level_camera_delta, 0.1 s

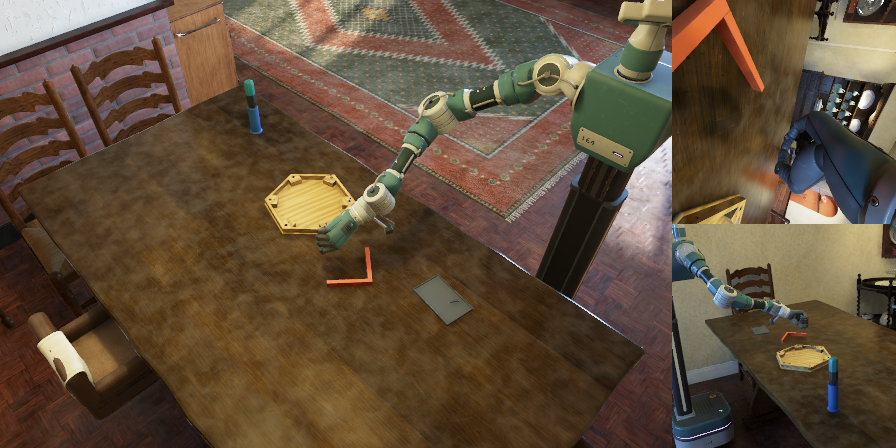R -76 1161 1034, -76 57 31, -34 6 -94, 0, tips 19 41 105, 20 53 107, 7 45 63, -11 43 56, -22 41 51. Base. Camera 2011, -1 72 69, 100 2 0

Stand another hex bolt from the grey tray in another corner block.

R499501501500500500500t500504498i500496498m500500500r500500500l500500500 B500471500
